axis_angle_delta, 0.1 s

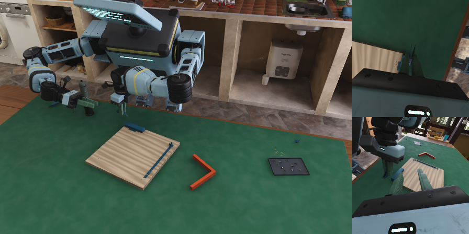R 424 -118 182, -13 95 -27, 89 23 39, 38. L 321 -36 88, -1 -12 -99, -98 19 -1, 8. Base. Camera 1306 541 889, -76 -23 -60, -28 96 -1

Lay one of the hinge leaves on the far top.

right position: 0.4 0.8 -0.4; rotation: 0.19 0.96 -0.23 13.3; gripper: 2.3
left position: 1.8 0.8 1.1; rotation: -0.82 0.26 0.52 12.6; gripper: 0.0
